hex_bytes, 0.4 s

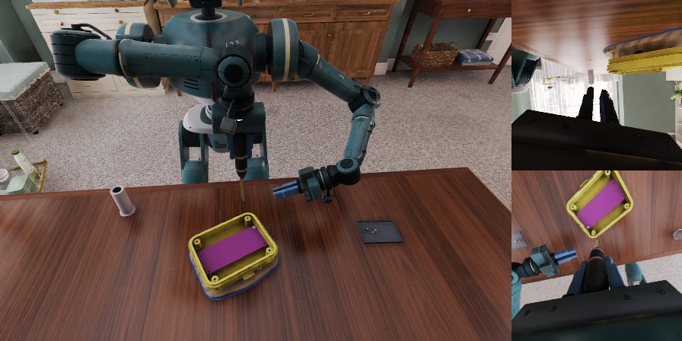R -37 410 502, 0 100 1, -100 0 -8, 30. L 63 597 542, -93 36 -6, -4 -27 -96, 12. Base. Camera 1462, 0 68 73, 100 0 0

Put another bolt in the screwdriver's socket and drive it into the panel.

BD5A2E8C7800800800FFF9938715F8980AA5C99E3E800800800
